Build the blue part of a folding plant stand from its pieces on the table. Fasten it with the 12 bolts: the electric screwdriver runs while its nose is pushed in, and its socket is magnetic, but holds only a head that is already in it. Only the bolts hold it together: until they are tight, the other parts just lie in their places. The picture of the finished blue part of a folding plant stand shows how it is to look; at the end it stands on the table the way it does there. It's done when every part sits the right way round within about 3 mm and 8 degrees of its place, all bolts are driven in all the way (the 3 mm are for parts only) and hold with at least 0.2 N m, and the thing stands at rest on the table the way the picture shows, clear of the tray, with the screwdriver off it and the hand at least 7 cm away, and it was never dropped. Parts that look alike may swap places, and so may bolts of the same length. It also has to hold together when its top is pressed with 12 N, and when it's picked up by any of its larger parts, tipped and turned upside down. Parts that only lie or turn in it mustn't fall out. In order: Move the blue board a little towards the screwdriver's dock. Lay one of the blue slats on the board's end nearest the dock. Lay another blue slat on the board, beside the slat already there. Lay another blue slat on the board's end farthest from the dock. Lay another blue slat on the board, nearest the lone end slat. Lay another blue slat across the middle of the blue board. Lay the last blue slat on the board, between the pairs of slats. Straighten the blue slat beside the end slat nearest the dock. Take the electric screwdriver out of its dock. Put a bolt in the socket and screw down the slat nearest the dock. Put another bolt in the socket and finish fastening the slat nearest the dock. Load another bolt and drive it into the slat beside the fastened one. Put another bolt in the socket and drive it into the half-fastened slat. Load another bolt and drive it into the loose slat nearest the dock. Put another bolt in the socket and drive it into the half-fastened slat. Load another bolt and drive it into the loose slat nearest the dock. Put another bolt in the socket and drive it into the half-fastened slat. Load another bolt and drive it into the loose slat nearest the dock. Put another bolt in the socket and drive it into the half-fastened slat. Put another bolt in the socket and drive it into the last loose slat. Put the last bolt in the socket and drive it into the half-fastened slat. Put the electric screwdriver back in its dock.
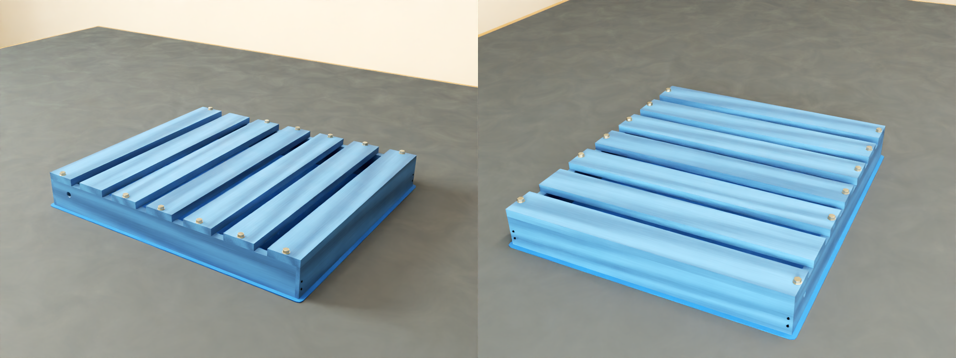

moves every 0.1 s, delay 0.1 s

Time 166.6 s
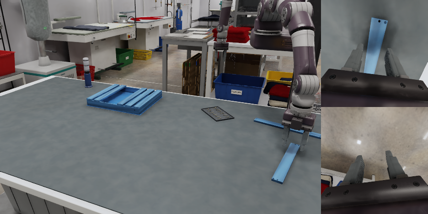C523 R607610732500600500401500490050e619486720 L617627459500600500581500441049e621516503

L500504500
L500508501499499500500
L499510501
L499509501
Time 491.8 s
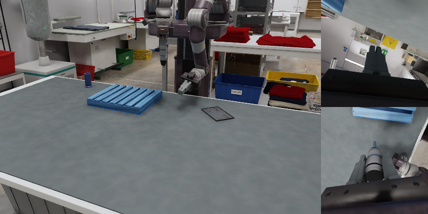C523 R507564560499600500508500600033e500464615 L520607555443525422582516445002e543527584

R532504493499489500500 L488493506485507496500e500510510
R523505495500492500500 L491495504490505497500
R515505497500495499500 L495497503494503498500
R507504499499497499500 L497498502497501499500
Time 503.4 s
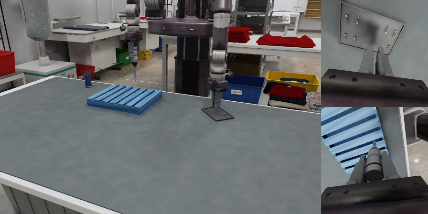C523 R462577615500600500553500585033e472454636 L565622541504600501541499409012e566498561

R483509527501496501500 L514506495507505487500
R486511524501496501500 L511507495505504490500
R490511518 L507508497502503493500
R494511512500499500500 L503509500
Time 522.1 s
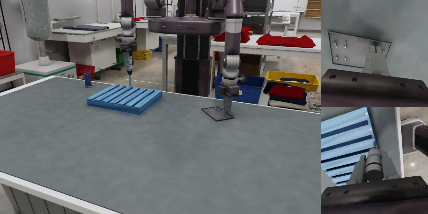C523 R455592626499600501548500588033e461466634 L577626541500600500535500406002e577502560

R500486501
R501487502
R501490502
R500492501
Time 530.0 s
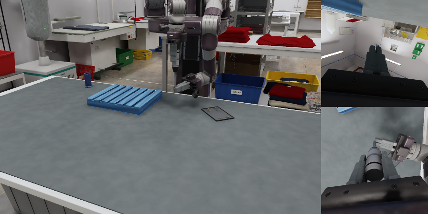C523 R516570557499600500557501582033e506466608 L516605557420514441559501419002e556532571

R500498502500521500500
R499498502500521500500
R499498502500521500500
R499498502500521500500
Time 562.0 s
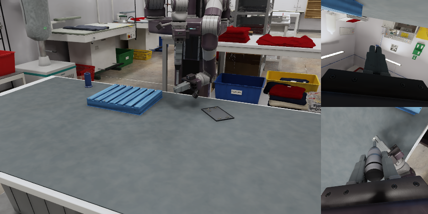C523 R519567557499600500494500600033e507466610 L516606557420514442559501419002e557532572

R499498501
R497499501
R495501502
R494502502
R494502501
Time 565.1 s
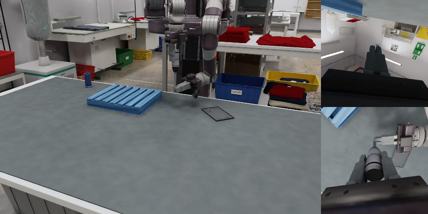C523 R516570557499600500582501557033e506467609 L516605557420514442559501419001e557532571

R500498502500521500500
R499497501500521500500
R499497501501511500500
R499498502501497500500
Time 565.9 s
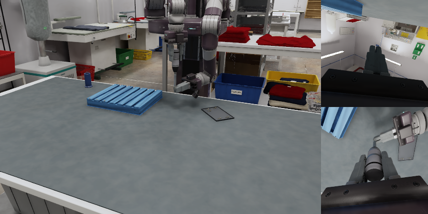C523 R516570557500600501592500539033e505467609 L516605557420514442559501419001e557532571

R500498502
hold
hold
hold
hold
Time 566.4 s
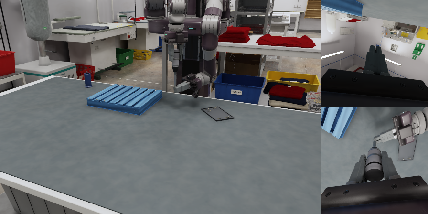C523 R516570557499600500592500539033e506467609 L516605557420514442559501419001e557532571

hold
hold
hold
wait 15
L500500501500499500514
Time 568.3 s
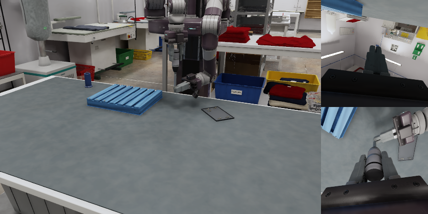C523 R516569557499600500592500539033e505467609 L516605557420514442559501419001e557532571

L500500501500499500511
hold
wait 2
R499497501 L500499502
R499496501 L501498503
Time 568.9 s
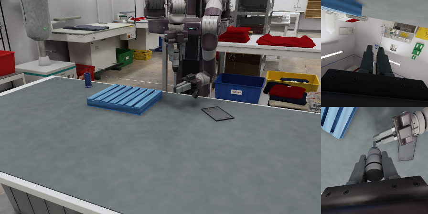C523 R516569557499600501592500539033e505467609 L516606557421514441560501420012e556532572

R500494501 L503498504
R500492502 L505498505
R498490502500499500500 L507498506501500500500
R495489502500498500500 L509499506504499499500
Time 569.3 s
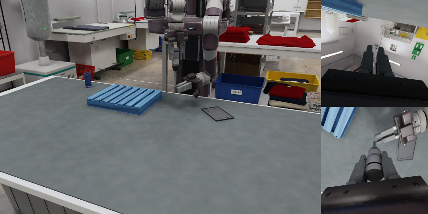C523 R516567557499600501592500539033e505466610 L518605558421515441560501420012e559532571

R489489504500495500500 L511501505509496499500
R481490507500492500500 L513503503513494498500
R473492511500488500500 L514505501518492498500
R466494514500485500500 L514506500522489498500
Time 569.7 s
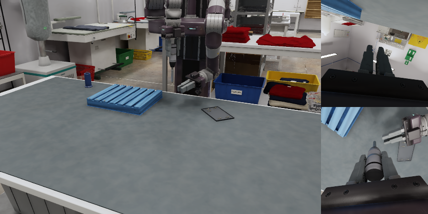C523 R510563559500600501588500548033e501461612 L524606559425526439565513425012e561527569

R464498519500484501500 L515506499522487498500
R464501525501485501500 L514506499522487498500
R468504533501487500500 L514507499522486498500
R472507539500490500500 L514506500522484499500
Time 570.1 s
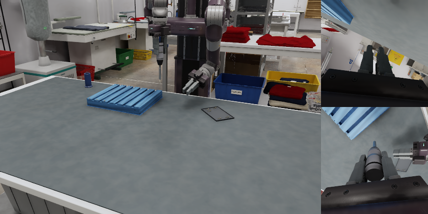C523 R494564568499600501574500567033e492455617 L530610559438549439578533447012e559518567

R476509542500492501500 L515506500521483500500
R478511543501493501500 L515506500520482499500
R478512543501493500500 L515505500520481499500
R478512544501493500500 L514505500519480500500
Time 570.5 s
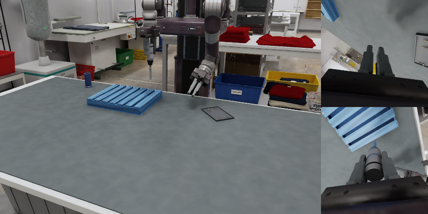C523 R484569586499600500565500576033e486451622 L537613559453568444588545482012e557509566

R478511545501493501500 L514505500517479500500
R479511544501493501500 L514505501517478500500
R479511543501493500500 L514504500516477500500
R480511541501494500500 L514503500515477500500
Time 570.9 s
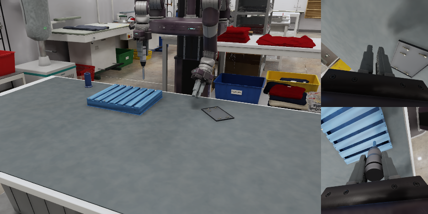C523 R474575605499600500556500583033e478451626 L543616558470582452586545523012e554502567

R483512536500495500500 L513504501515477501500
R486512529500495500500 L512504501514476501500
R490512521 L512503501513475501500
R494511513501498501500 L512502501512475501500
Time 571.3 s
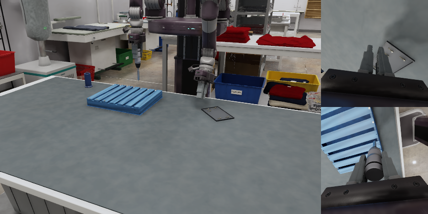C523 R467581619500600500549500587033e470455629 L549618559484591463570537561012e554497566

R497509507 L512502501512476502500
R500507503 L511502501512476502500
R501505500 L510503502511475502500
R501502499 L510503501511475502500
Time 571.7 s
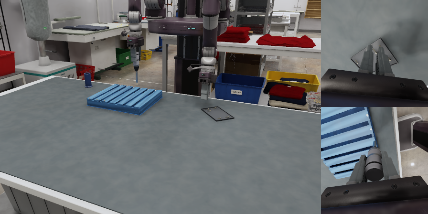C523 R465585622499600501548500588033e471460632 L554619559493597476540525588012e556494565

R500500500 L510502502511476501500
L510501502510475500500
L509502503509476500500
L508504503508478500500
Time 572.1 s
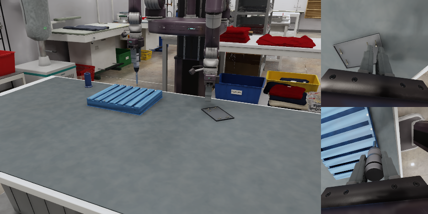C523 R465586621499600501548500588033e471460632 L558621559498600490503510599012e560494564

L507506501507482499500
R501499501 L506508501505487499500
L504509502503492499500
L502508501501496500500
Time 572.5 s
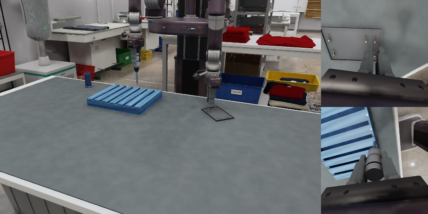C523 R465586621499600501548500588033e471460632 L561624560500600500478500598012e562497563

L500506501500498500500
L500504501
L500502501
hold
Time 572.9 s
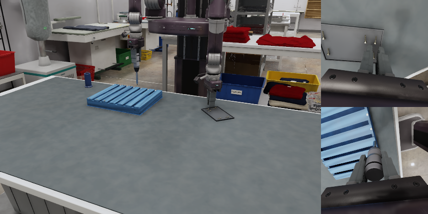C523 R465586621499600501548500588033e471460632 L561627560500600501475499597012e562500563

hold
hold
hold
hold
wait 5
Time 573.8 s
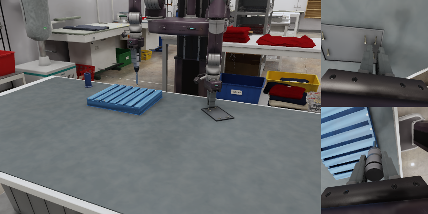C523 R465586621499600501548500588033e471460632 L561627560500600501475500597012e562500563

hold
hold
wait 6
R501500502
R502501502
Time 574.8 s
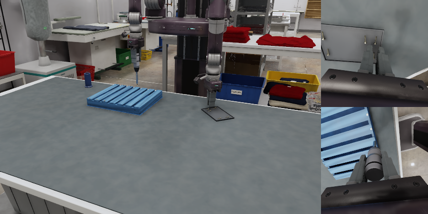C523 R465586621499600501548500588033e471460632 L561627560500600501475500597012e562500563

R502501501
hold
R500498501
R499498500
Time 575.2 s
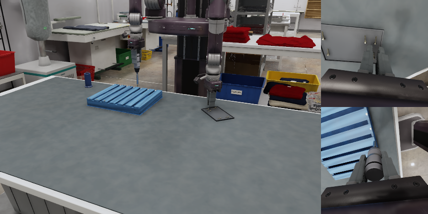C523 R466587621499600501548500588033e471461632 L561627560500600501475500597012e562500563

R500500500
R500499499
R499498499
R500499500
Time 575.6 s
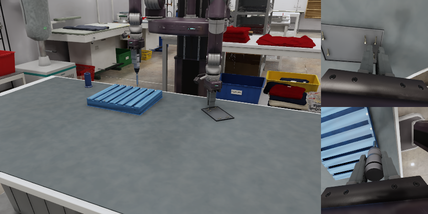C523 R466587621499600501548500588033e471461631 L561627560500600501475500597012e562500563

R502500501
R502499501
R502498502
hold
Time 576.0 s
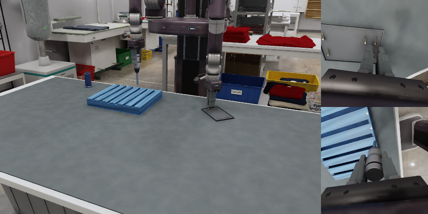C523 R466587621499600501548500588033e471461631 L561627560500600501475500597012e562500563

R500499502
R499499502
R498499502
R498499502
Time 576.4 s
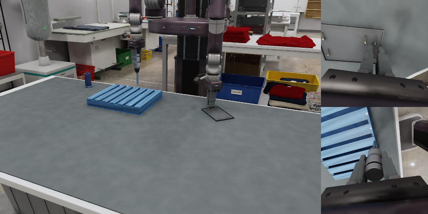C523 R466587621499600501548500588033e471461631 L561627560500600501475500597012e562500563

R498499502
R500500501
R502501500
hold
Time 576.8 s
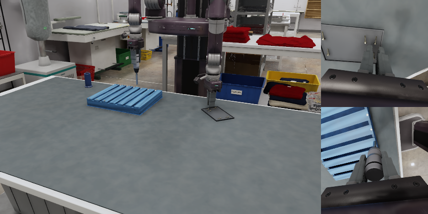C523 R465588621499600501548500588033e471462631 L561627560500600500475500597012e562500563

hold
hold
hold
hold
hold
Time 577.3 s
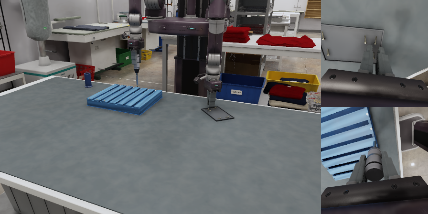C523 R466588621499600501548500588033e471462631 L561627560500600501475500597012e562500563

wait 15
R501500501
hold
R501501501
hold
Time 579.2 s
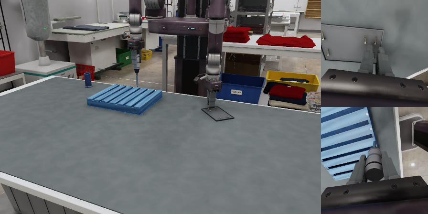C523 R466588621499600501548500588033e471462631 L561627560500600500475500597012e562500563

hold
hold
hold
hold
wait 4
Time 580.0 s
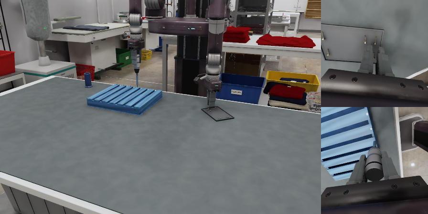C523 R466588621499600501548499588033e471462631 L561627560500600500475500597012e562500563

hold
hold
hold
hold
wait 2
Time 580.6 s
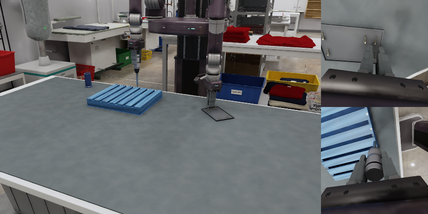C523 R466588621499600501548499588033e471462631 L561627560500600500475500597012e562500563

hold
hold
hold
hold
hold
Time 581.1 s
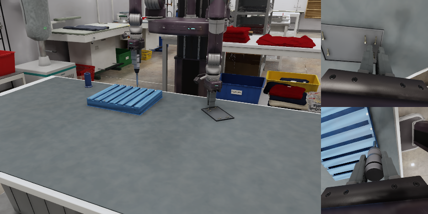C523 R466588621499600501548499588033e471462631 L561627560500600500475500597012e562500563

hold
hold
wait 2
R500498501
R500496500
